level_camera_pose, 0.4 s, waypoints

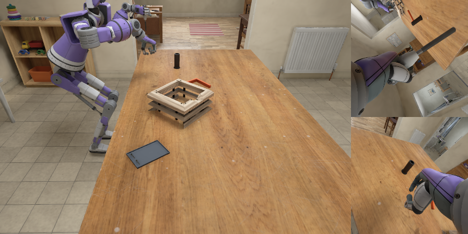R -164 493 1452, 1 100 0, 84 0 54, 3, tips 17 34 106, 18 60 108, 6 44 74, -10 40 66. L -195 341 2090, 95 6 31, -30 -3 95, 0, tips 35 -64 103, 19 -38 68, 5 -37 68, -10 -33 63. Base. Camera 638, 0 56 83, 100 -1 0
R459623613501600500584500554003t500500500i500500500m500500500r500500500 L451585773595506531470497595000t500500500i500500500m500500500r500500500 B500500500

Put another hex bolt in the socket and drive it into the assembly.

Ri499500500r500499500 L451585773595507531470497595000t499499499i501493490m500491491r499490489 B499531500
